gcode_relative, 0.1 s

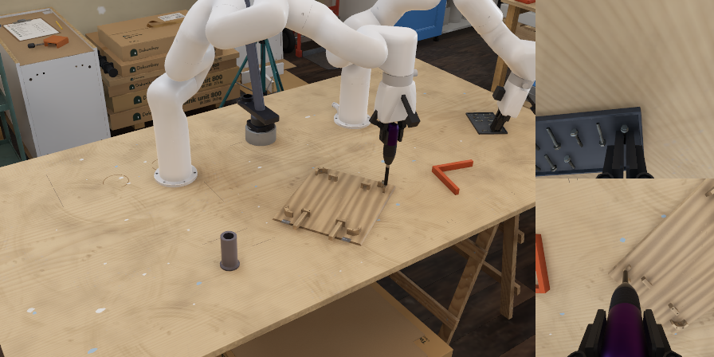R 454 130 192, 0 1 -100, -23 -97 -1, 35. L 377 682 31, -15 -20 -97, 79 -61 0, 2. Camera 1516 -924 983, -71 45 -54, 53 85 0

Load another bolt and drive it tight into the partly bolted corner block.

T1 G91 G1 X0.0 Y0.0 Z0.0 A0.0 B0.0 C0.0 S0.5
T2 G91 G1 X0.0 Y0.0 Z0.0 A0.0 B0.0 C0.0 S0.4
